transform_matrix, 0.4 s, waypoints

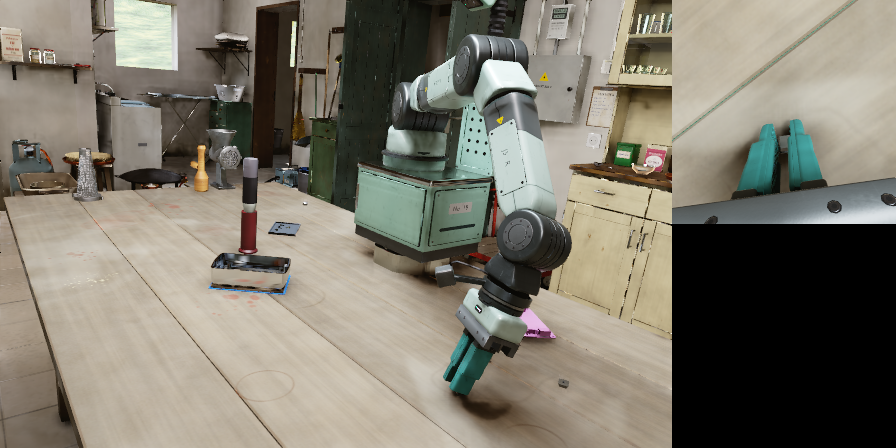R 349 457 29, 30 -15 -94, -44 -90 0, 14. Camera 884 850 420, -58 -77 -27, -81 58 8
matrix: 0.844 -0.445 0.301 0.349 -0.418 -0.896 -0.153 0.457 0.338 0.003 -0.941 0.029; gripper: 0.014

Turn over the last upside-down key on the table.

matrix: 0.881 -0.443 -0.168 0.356 -0.435 -0.897 0.082 0.454 -0.187 0.001 -0.982 0.022; gripper: 0.010
